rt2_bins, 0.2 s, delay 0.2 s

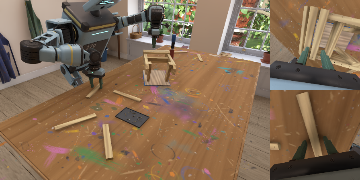R 378 -265 20, 0 0 -100, -94 -34 0, 52. L 536 165 226, -9 12 -99, 58 -80 -15, 38. Base. Camera 1138 -922 563, -49 71 -50, 81 58 2

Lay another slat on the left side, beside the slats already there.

0 128 128 128 128 128 128 226 128 128 128 128 128 128 168 128 128 128
